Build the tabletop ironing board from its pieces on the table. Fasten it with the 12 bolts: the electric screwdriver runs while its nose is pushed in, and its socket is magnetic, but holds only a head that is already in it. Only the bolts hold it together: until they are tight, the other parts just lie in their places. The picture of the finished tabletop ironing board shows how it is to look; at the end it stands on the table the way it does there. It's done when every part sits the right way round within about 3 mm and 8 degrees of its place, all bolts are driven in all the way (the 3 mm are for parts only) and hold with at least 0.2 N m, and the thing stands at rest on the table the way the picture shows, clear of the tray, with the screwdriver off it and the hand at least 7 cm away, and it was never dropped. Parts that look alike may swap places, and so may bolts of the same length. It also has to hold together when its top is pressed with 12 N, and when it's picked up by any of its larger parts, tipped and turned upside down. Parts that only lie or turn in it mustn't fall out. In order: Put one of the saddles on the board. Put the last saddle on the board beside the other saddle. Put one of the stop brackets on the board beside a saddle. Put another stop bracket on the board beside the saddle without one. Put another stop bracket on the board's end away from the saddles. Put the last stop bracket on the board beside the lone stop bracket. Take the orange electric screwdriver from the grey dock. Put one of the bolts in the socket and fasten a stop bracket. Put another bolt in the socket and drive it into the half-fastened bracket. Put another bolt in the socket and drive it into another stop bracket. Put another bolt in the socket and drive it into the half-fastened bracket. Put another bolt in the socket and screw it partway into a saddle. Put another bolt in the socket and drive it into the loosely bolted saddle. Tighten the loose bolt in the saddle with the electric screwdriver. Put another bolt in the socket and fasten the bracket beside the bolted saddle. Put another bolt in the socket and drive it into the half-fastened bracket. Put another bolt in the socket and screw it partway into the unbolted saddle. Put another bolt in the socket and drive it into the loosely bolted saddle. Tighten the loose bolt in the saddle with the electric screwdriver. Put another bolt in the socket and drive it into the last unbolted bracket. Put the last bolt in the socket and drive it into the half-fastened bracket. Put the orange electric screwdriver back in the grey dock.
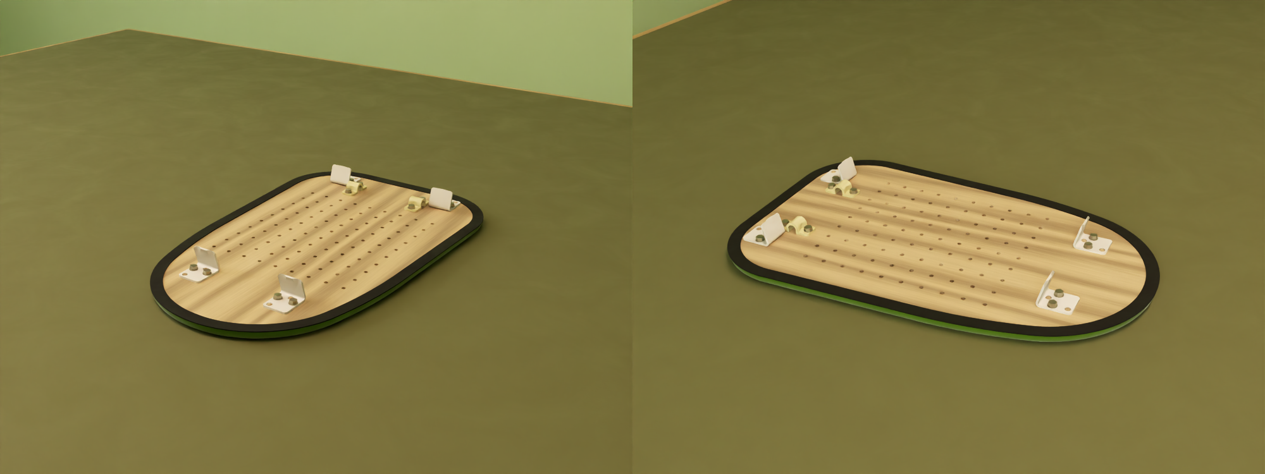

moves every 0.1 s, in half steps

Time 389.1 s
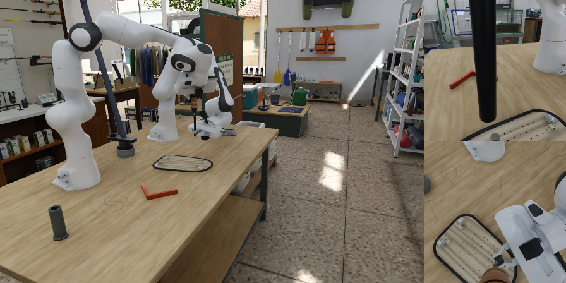C518 R476564608477581553592500539033e374491559 L477613609437514424423500564002e471505701

R499510510
R501512509
R500508504
R501508502
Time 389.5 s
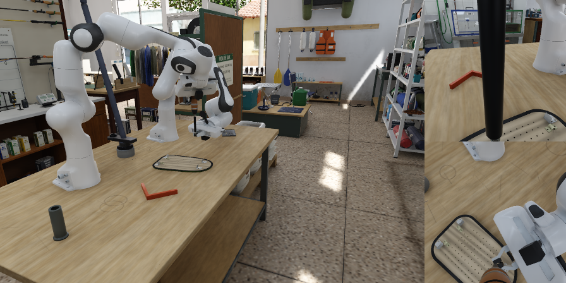C518 R476567610477581554592500539033e375492559 L477613609437514424423500564002e471505701

R500504500
R498506501
R500504500
R500506500
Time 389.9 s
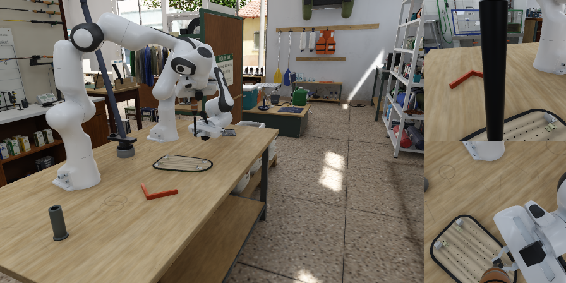C518 R476567610477581554592500539033e375492559 L477613609437515424423500564002e471505701

R500506500
R499506498
R499506498
R499508498
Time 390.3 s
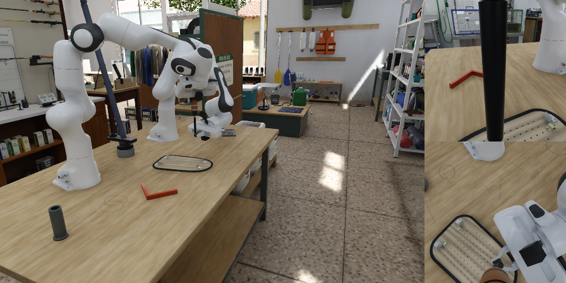C518 R476568610477581554592500539033e375492559 L477613609437515424423500564002e471505701

R499510498 L500496500
R499512498
R499512498 L500496500498500504500
L500496500491500508500
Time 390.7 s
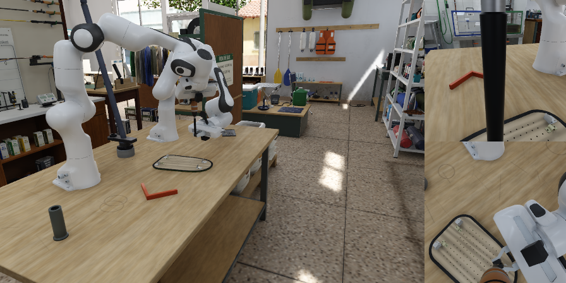C518 R476569610477581554592500539033e375492559 L477613609437513424423499564002e471505701

L499498498486500512496
L499498498485500513500
L499496498487500510500
R500500500 L500496500493500504509
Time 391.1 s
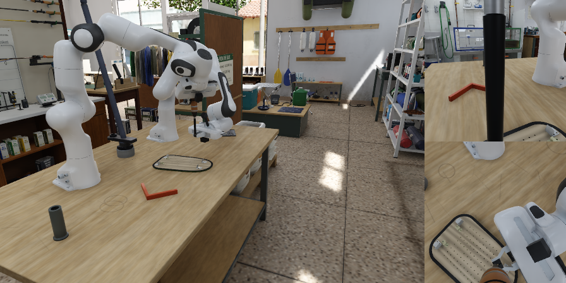C518 R476569610477581554592500539033e375492559 L476613608436501423423499564002e477510701

R498496501
hold
R500500500
hold
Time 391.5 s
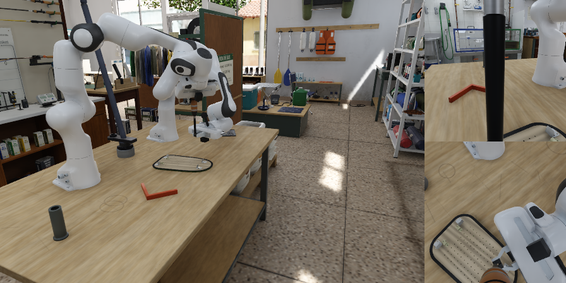C518 R476568610477581554592500539033e375492559 L476613608436501423423500564002e477510701

hold
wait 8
L500500500500500500516
hold
hold
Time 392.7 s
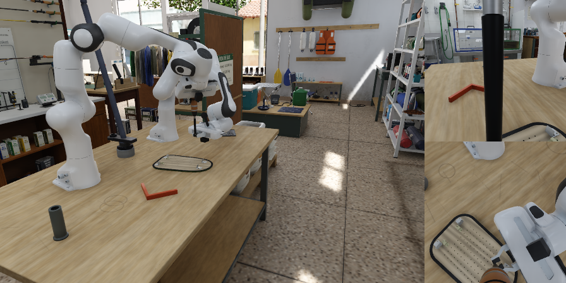C518 R476569609478582553592500539033e375492559 L476613608436501423423500564015e477510701

hold
R499496503
R501488502
R501478502
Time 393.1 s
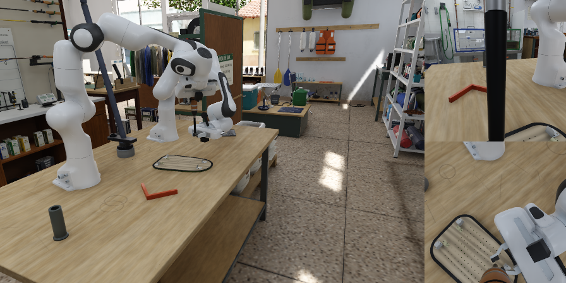C518 R476567610477581553592500539033e375492559 L476613608436501423423500564018e477510701

R502476499
R500480500
R500490500
hold
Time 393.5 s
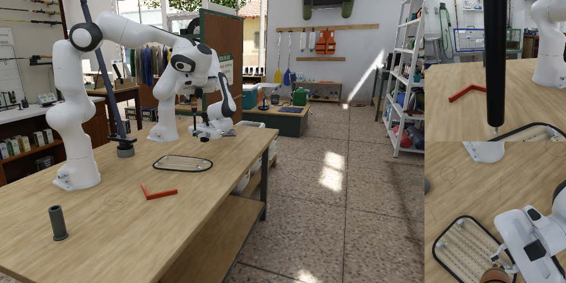C518 R476564610477581553592500539033e374491559 L476613608436501423423500564018e477510701

hold
hold
hold
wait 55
L501502502
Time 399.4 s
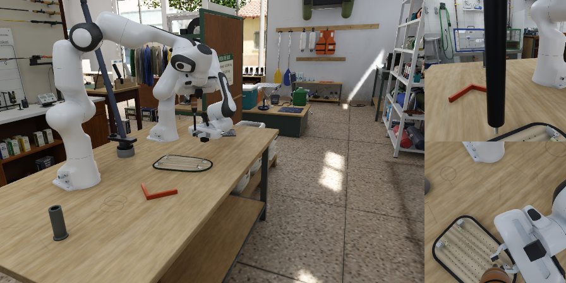C518 R476564610477581553592500539033e374491559 L476613608436501423423500564018e477510701

L506514510500498500500
R502498499 L512530521503496498497
R509502495 L505542525516486491509
R518508487 L487548521530474480497
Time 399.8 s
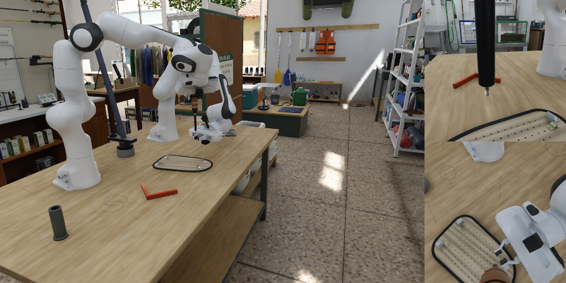C518 R477564610477582553592500539033e375491559 L478619612440506420420499560015e478510702

R532530479501498502500 L474548519541466474500
R542556476502498503500 L468550521543464475500
R542576476 L468550521547464477500
R535578480501500502500 L468550521549464481497
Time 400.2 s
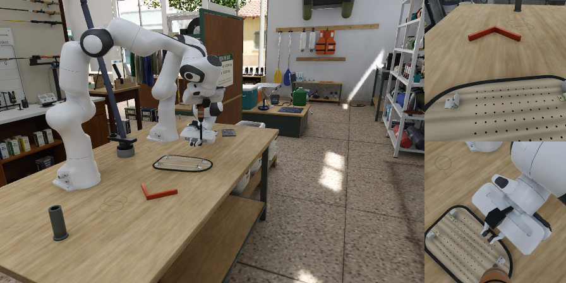C518 R485577604475580554592502540033e385496556 L471630617469544416406499534008e464501698

R525578488 L468550521548464484500
R515578494 L469552522548464486497
R505572497 L475550517537474492500
R502564499 L483548510521486497500
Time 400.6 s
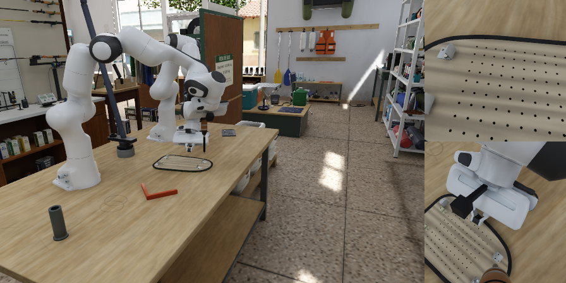C518 R488594603475580554591502540033e394501555 L466641621491568427401499512000e458500692

R500548500 L491540505
R500532500 L497528502504500500500
R500516500500500500500 L500518500
L500512500e515510498
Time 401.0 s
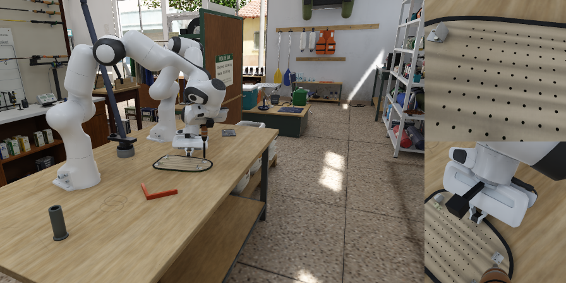C518 R488600603474580554592502540033e397503555 L465647621491570429401499511000e463504688

L499506498
L500504500
hold
L500504500
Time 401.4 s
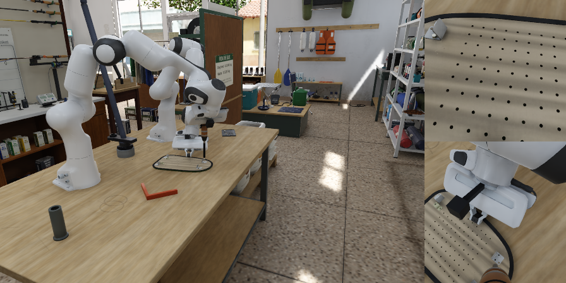C518 R488600603475580554592502540033e397503555 L465647621491570429401499511000e465505688

hold
L500504500
hold
L499504503
L498506501
hold
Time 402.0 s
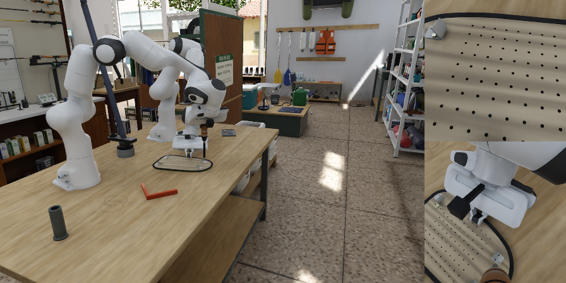C518 R488600603475580554592502540033e397503555 L465648621492570429401500511000e465506688

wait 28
R500500507
R499502514 L498508501
R497508515
R498512508
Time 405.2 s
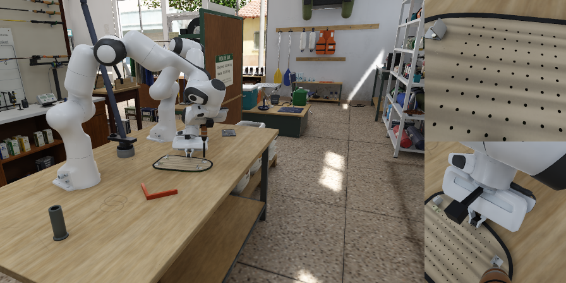C518 R488600605474580554591502540033e397504556 L465648621492570429401500511000e465506688

R498516501 L498510501
R500516500
R497512499498500501500
R496508500
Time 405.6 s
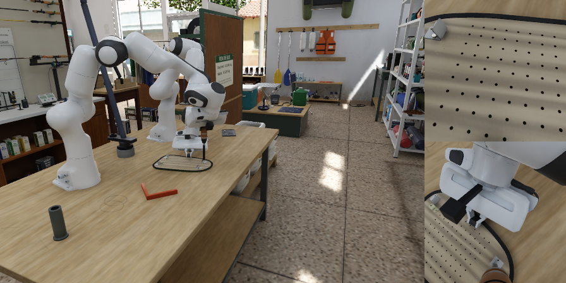C518 R487604606474580554591502540033e398505556 L465648621492570429401500511000e465506688

hold
hold
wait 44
R500500500
R501502502499500498500
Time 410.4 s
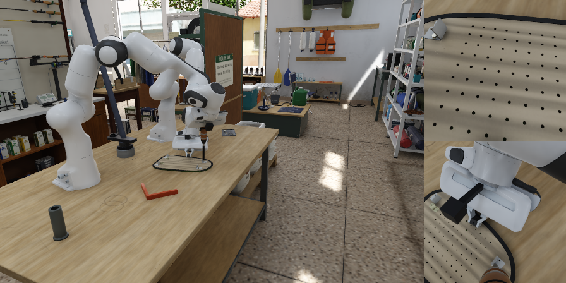C518 R487605606474581553592503540033e398504556 L465648621492570429401500511000e465506688

R501504502
hold
R499502498
R500502500
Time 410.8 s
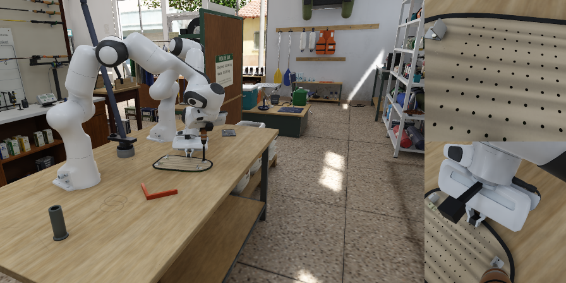C518 R487605606475581553592502540033e398505556 L465648621492570429401500511000e465506688

R500504500
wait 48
R498504501
R497504502
R495504503
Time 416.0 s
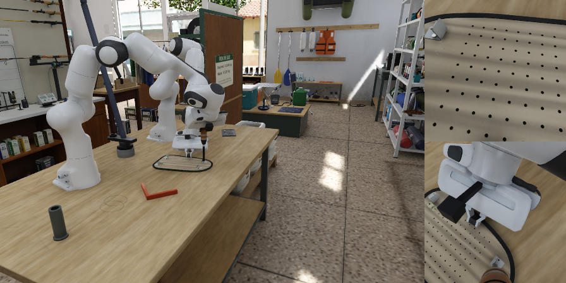C518 R487606606475581553592502540033e398505556 L465648621492570429401500511000e465506688

R493504504
R493504504
hold
hold
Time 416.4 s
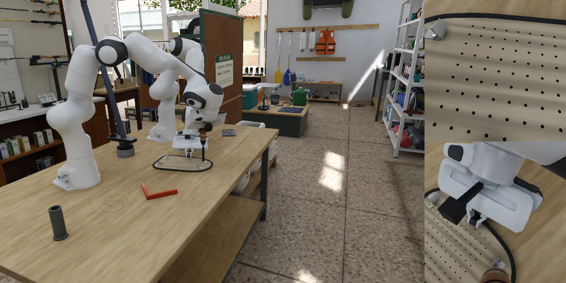C518 R486606606475581553592502540033e398504556 L465648621492570429401500511000e465506688

hold
R502498499
R503498498
hold
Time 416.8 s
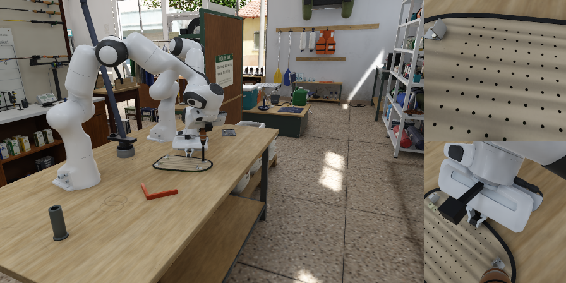C518 R486606606475581553591502540033e398505556 L465648621492570429401500511000e465506688

hold
hold
hold
hold
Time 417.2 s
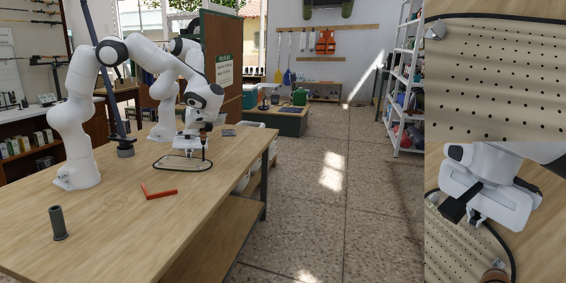C518 R486606606475581553592502540033e398505556 L465648621492570429401500511000e465506688

hold
hold
hold
hold
hold
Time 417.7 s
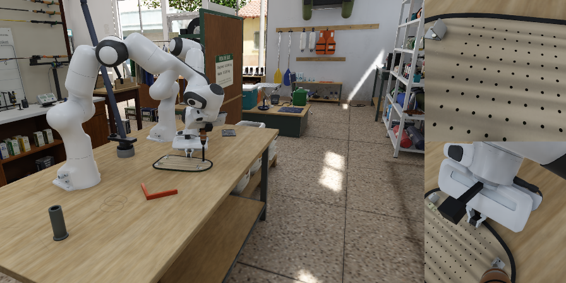C518 R486606606475581553592502540033e398505556 L465648621492570429401500511000e465506688

hold
hold
hold
hold
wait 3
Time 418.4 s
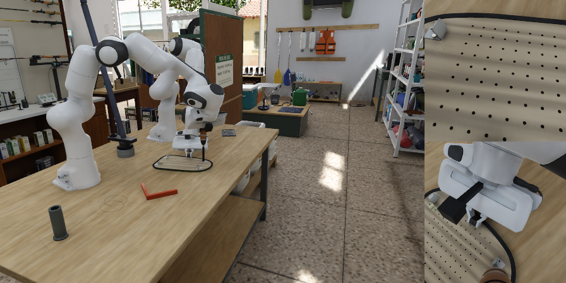C518 R486606606475581553592502540033e398505556 L465648621492570429401500511000e465506688

hold
hold
hold
hold
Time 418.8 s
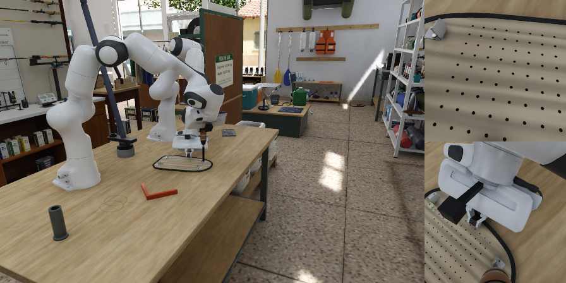C518 R486606606475581553592502540033e398505556 L465648621492570429401500511000e465506688

hold
hold
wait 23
R502500499
hold
